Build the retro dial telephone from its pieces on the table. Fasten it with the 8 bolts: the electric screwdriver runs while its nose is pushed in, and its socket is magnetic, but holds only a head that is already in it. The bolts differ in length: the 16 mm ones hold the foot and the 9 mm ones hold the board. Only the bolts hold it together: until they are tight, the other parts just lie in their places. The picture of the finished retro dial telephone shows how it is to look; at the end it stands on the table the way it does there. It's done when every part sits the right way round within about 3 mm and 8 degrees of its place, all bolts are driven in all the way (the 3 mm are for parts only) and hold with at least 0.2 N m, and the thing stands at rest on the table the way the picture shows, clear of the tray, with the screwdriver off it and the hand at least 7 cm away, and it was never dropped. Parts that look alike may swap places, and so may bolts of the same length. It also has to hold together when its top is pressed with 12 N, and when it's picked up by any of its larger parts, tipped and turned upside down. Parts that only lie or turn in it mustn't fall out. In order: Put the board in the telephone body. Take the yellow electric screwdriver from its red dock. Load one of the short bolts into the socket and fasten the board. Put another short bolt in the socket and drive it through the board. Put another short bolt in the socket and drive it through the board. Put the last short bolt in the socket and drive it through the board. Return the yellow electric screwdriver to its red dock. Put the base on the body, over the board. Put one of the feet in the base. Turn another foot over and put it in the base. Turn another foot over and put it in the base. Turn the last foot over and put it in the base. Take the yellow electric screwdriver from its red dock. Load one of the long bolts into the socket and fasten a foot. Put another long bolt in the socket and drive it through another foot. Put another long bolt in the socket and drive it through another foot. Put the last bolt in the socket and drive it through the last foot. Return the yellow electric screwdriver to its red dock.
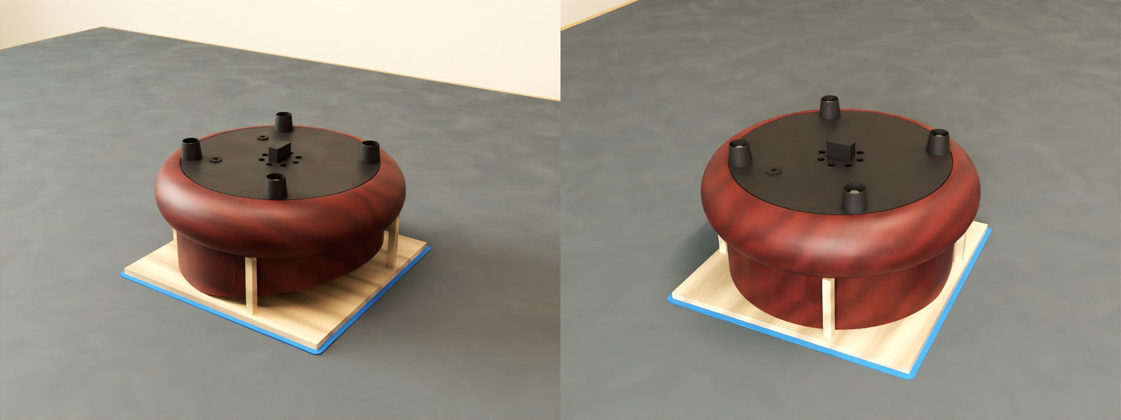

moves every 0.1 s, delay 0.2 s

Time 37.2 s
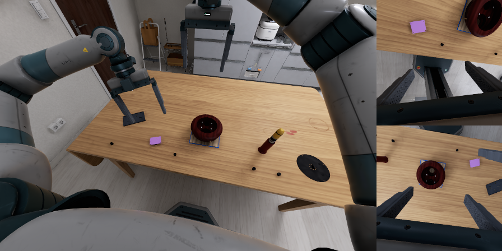C550 R516561370500600500402500519128e582525326 L459598342520596480597484520128e370553323

L483495523512500512500
L485493520511500510500
L488493516509499509500
L491494512507500507500
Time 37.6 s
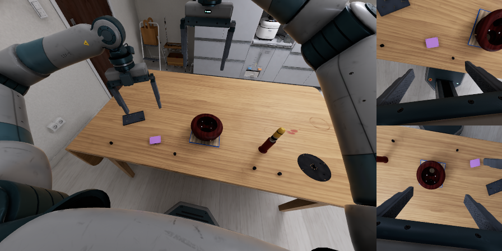C550 R516560370500600500402500519128e582524326 L453595350507600493598494518128e372547325

L494496508505500505500
L497497505
L499498502
hold
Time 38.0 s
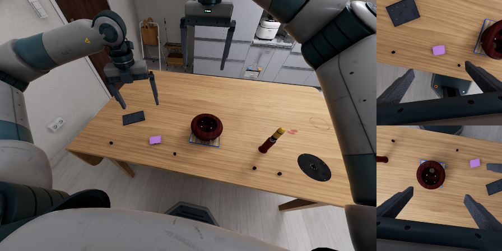C550 R516560370500600500402500519128e582524326 L451594354501600500598499518128e372545326

hold
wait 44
L501500499500500500494
L501507499499500500500
L501516500497500500485
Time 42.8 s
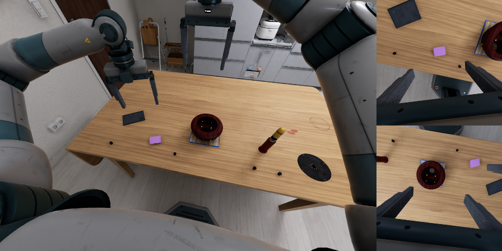C550 R516560370500600500402500519128e582524326 L450594354500600500598500518122e373545326

L500532500494500499500e500514501
L500546501492500499484
L500556502491499498500
L500562502490500498492
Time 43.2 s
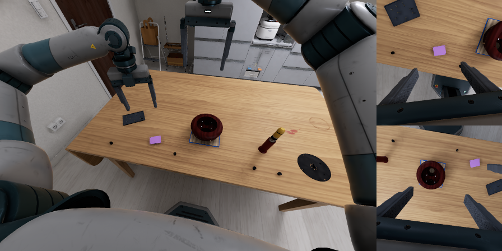C550 R516561370500600500402500519128e582525326 L450603355501600495598500518091e372550326

L500564502490500498500
L501565502489500498500
L501566502489500498500
L500566503489500498500e511530507
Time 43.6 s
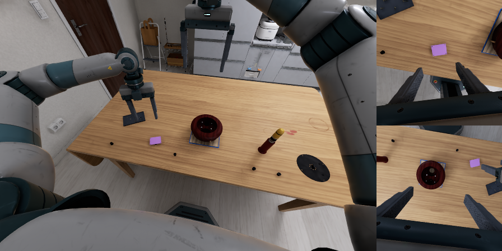C550 R516561370500600500402500519128e582525326 L450624356503598483598500518083e374560326

L500564503490499498500
L500559503491499498500
L500546502493499499500
L499533501495500499500
